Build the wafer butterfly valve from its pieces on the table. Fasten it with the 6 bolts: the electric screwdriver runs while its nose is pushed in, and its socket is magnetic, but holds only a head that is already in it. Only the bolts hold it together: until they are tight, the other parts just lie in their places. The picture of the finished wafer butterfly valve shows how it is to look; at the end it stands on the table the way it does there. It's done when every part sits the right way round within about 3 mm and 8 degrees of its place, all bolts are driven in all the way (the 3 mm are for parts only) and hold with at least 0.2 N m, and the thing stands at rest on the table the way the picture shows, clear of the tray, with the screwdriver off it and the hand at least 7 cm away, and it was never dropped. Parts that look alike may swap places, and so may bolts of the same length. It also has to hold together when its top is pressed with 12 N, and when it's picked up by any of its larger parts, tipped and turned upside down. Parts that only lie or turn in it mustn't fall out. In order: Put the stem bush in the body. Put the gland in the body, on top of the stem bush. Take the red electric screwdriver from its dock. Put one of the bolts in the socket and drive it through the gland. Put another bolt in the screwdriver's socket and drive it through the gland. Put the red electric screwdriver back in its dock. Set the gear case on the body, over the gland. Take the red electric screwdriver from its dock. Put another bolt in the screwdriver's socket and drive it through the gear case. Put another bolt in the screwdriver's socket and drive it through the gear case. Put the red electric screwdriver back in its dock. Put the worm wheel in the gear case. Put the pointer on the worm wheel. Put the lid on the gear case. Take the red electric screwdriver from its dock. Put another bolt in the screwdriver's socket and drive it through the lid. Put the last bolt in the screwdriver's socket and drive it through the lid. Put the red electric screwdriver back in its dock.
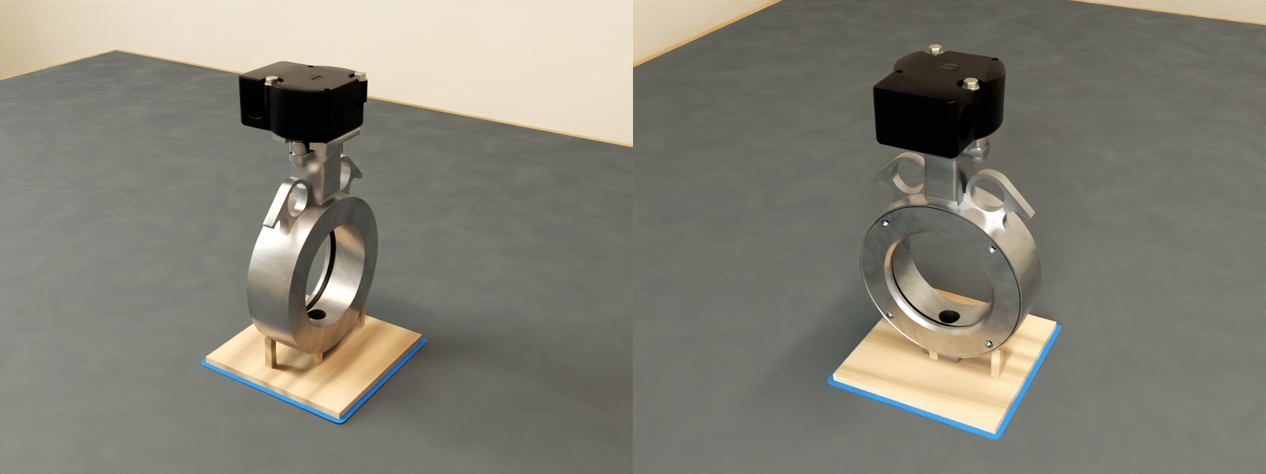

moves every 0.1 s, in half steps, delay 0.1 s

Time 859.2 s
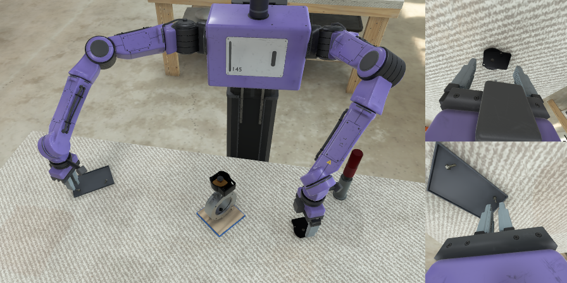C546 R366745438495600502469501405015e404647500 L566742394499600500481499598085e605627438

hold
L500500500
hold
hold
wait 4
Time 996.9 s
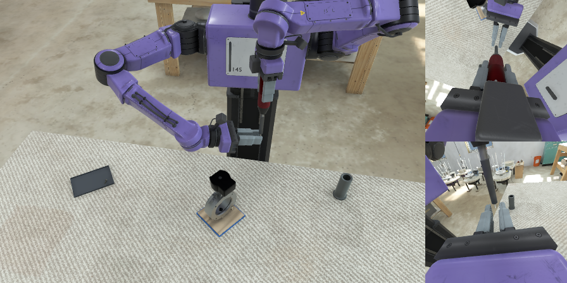C546 R531687437597519513513500401017e416647478 L531646437500600500485500599035e612598456

hold
R497500500
R493498499
R476494498 L500494500
R457490495 L498488499
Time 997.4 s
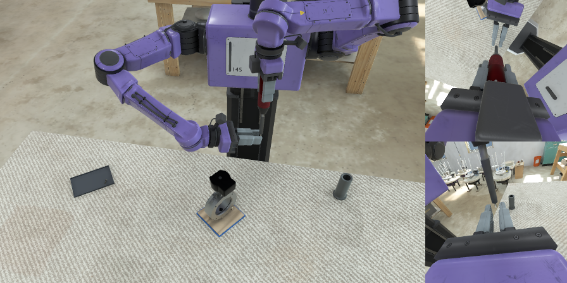C546 R531687437597519513513500401017e415647479 L531646437500600500485500599035e612598456

R433490492499500502500 L495482496500496500500
R410492491496498505500 L489478491500488500500e487494500
R389502494488498511500 L475484476500472500500
R372514499480494517500 L461494459499452502500
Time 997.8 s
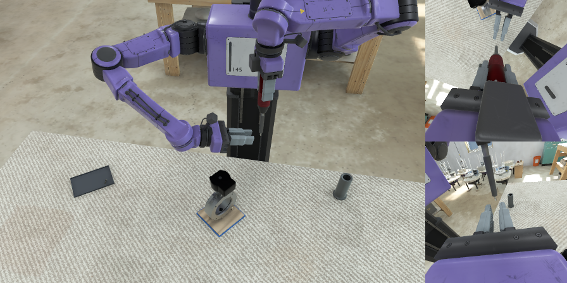C546 R523686436597519513513500401017e412645483 L531645436500600500484500599035e611598456

R364530505472492526500 L444512442500432500500
R360546507466490534500e466490574 L433526427499416502500
R360558509461488540500 L429536420499410502500e410500491
R359568511458486543500 L430538422499410502500
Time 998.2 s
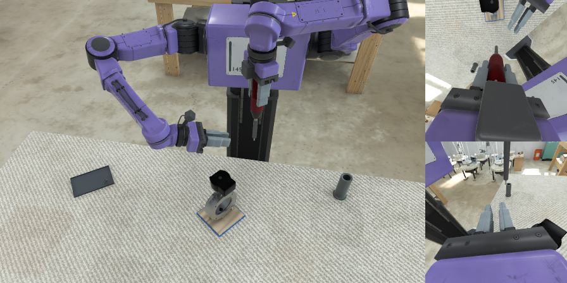C546 R504689436594531512516489402017e407642494 L524645430500600501457499590035e603596456

R358570513457482545500 L438538428499416502500
R355570513457480545503 L445534435499424502500
R353570511458476546500 L453530444497434500500
R352570510460476547495 L458528451497442500500e436520492
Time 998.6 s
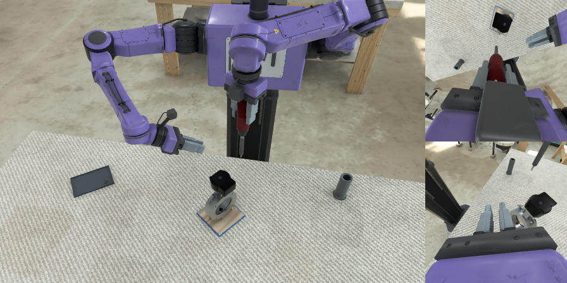C546 R483698437585552510527473408020e403643504 L514651418499600501422499563035e590597454

R352570507463474547500 L463526458498450499500
R352568507463472547500 L469526463500458500500
R350568509465470547500 L478522473500468500500
R352568510467468548500 L486520483499478502500
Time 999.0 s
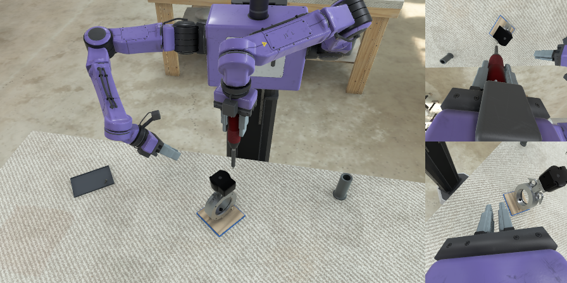C546 R462709439570571507545463419015e401644512 L508655411500600500408500539035e580600453

R351566512470466548500
R352566510473464548500 L497506497
R350564509474464549500
R350562509477464549500
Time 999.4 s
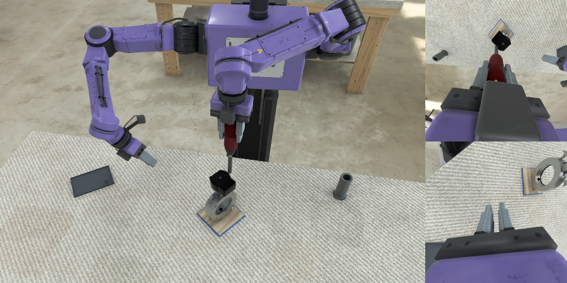C546 R440719440551586503566464434015e400646518 L506658409499600500405499531035e578601453

R355558510480464548500
R360554509482464548500
R367552510485464545500 L502496501
R372552511486466544500
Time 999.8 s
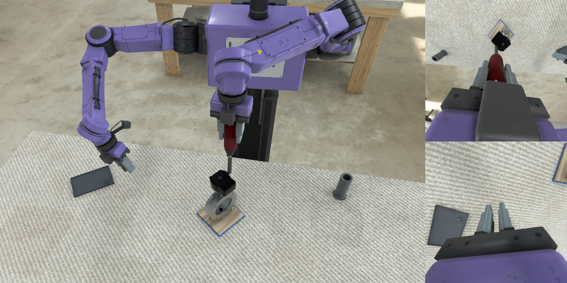C546 R419728441529596500583475451015e400648521 L506658409499600500405499530035e578602453

R380554511489468541500
R390554509492472538500
R411554506492476530500
R434554504493482523500
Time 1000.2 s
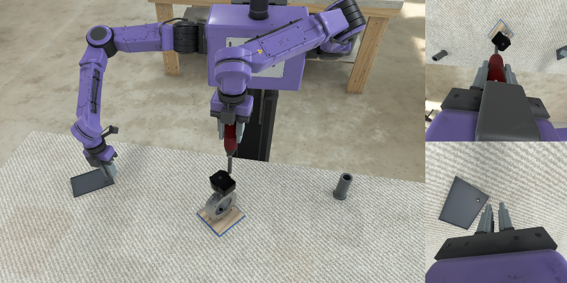C546 R401736443509600497594490467015e400648522 L506658409499600500405499530035e578601453

R458548503495488515500
R477538502
R489524501
R497514500
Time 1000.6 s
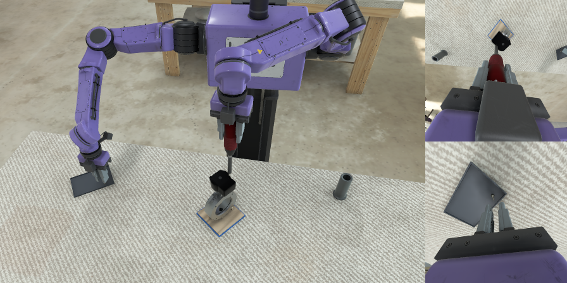C546 R392743443500600495597498474015e400649519 L506658409499600500405499530035e578601453

hold
hold
hold
hold
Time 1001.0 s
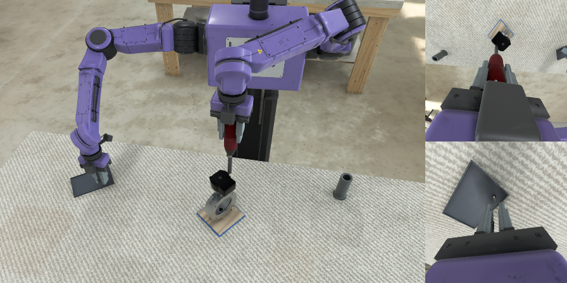C546 R392745443500600495597499475015e400649519 L506658409499600500405499530035e578601453

hold
hold
hold
hold
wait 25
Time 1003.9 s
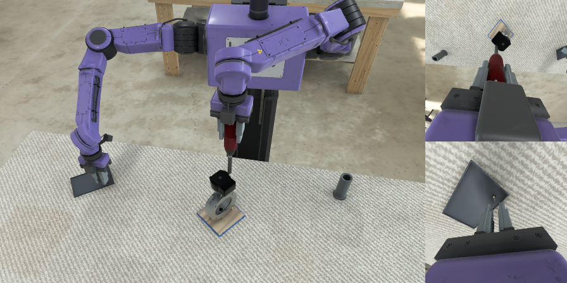C546 R392745443500600495597499475015e400649519 L506658409499600500405499530035e578601453

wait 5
L502500501
L503502500
L503506500
L503508497
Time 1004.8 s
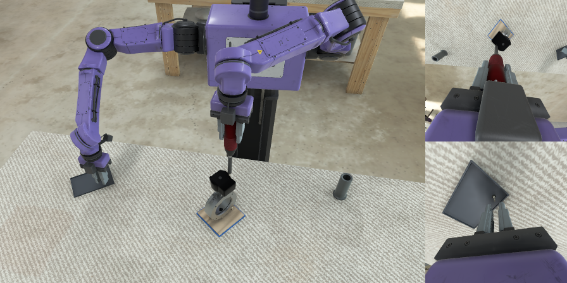C546 R392745443500600495597499475015e400649519 L506659409499600500405499530035e578601453

L501510498
hold
hold
hold
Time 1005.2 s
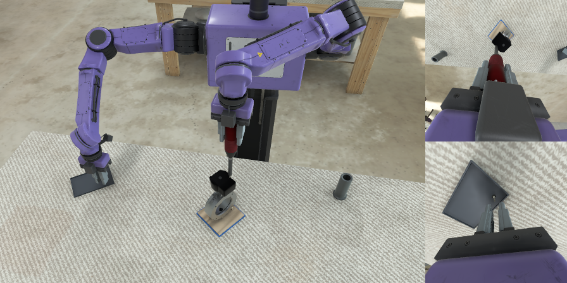C546 R392745443500600495597499475015e400649519 L506660409499600500405499530035e578602453

hold
hold
L502498501
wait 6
L499500502
hold
L499502502
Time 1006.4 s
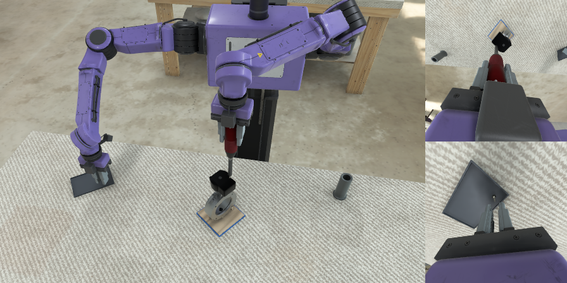C546 R392745443500600495597499475015e400649519 L506660409499600500405499530035e578602452

L502502501
L502502501
L502504501
hold
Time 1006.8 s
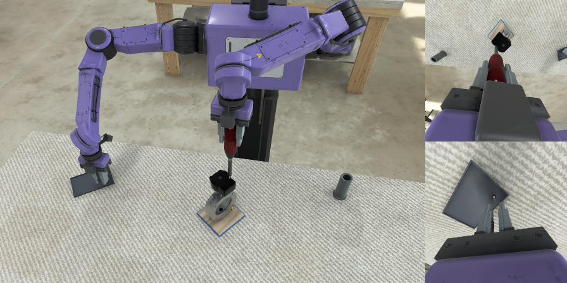C546 R392745443500600495597499475015e400649519 L506661409499600500405499530035e578602452

L500504500
L500504500
L502504501
hold
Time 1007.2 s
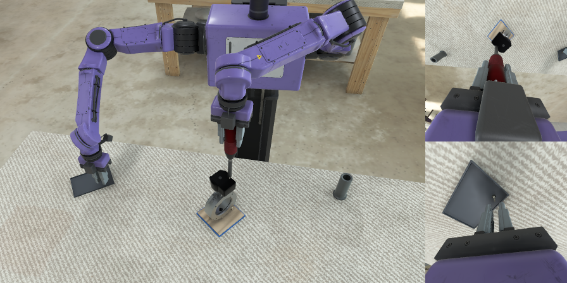C546 R392745443500600495597499475015e400649519 L506662409499600500405499530035e578602452

L503502500
L503502500
L503504500
hold
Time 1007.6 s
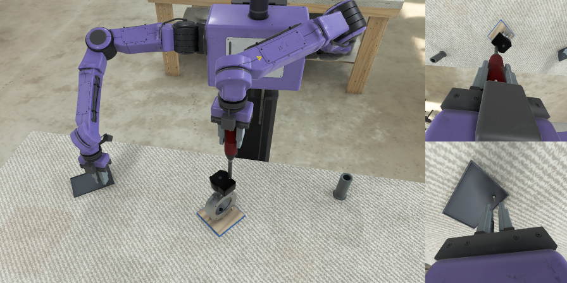C546 R392745443500600495597499475015e400649519 L506663409499600500405499530035e578602452

L502502501
hold
hold
hold
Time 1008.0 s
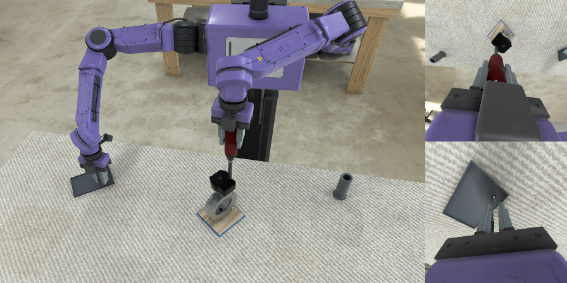C546 R392745443500600495597499475015e400649519 L506663409499600500405499530035e579602452

hold
L500498500
hold
hold
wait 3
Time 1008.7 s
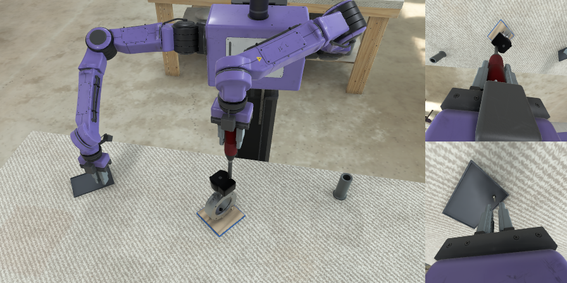C546 R392745443500600495597499475015e400649518 L506663409499600500405499530035e578602452

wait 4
L503500500
L503504500
L503508500
L503510500
L500512500
hold
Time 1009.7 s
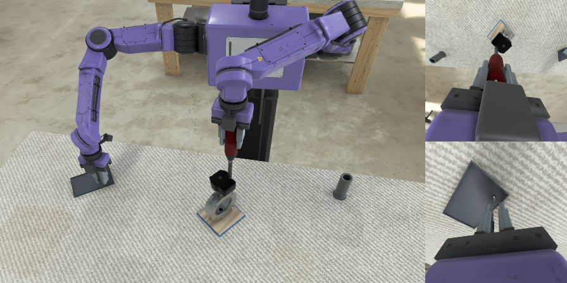C546 R392745443500600495597499475015e400649519 L507664409498600500405499530035e579602452

hold
L500508500
L501510498
hold
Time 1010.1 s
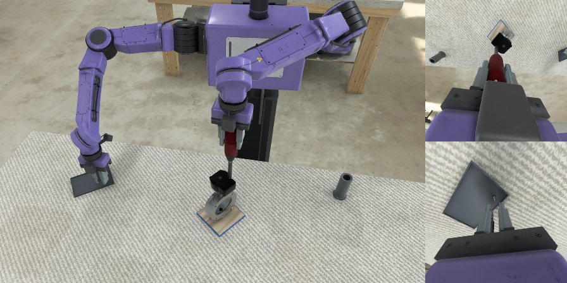C546 R392745443500600495597499475015e400649518 L506664409499600500405499530035e578603452

L501510498
L501510498
hold
L500510500
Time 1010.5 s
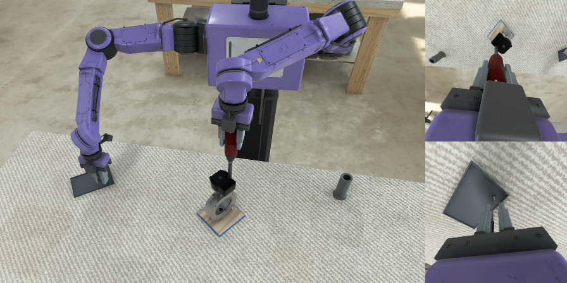C546 R392745443500600495597499475015e400649518 L506664409499600500405499530035e579603452

L500510500
hold
L501510498
L501510498
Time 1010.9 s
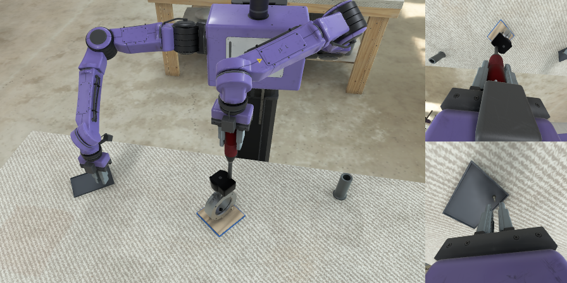C546 R392745443500600495597499475015e400649518 L506665409499600500405499530035e578603452

hold
hold
hold
hold
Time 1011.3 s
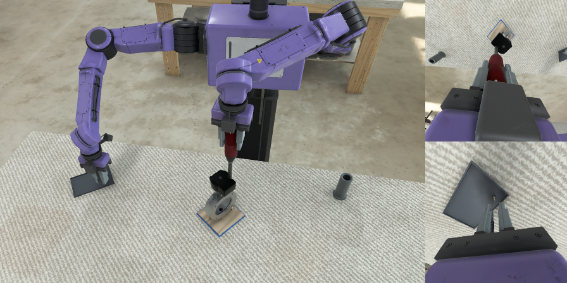C546 R392745443500600495597499475015e400649518 L506665409499600500405499530035e578603452

hold
Le448456561
hold
hold
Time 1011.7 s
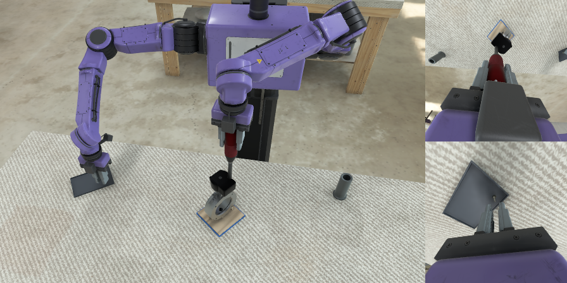C546 R392745443500600495597499475015e400649519 L506665409498600500405499530035e578602452

hold
hold
L501510498
hold
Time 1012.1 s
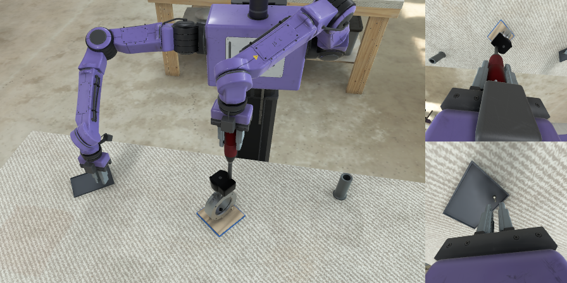C546 R392745443500600495597499475015e400649519 L506665409499600500405499530035e572597459

L503512500
L500510500
hold
L501510498501502498500
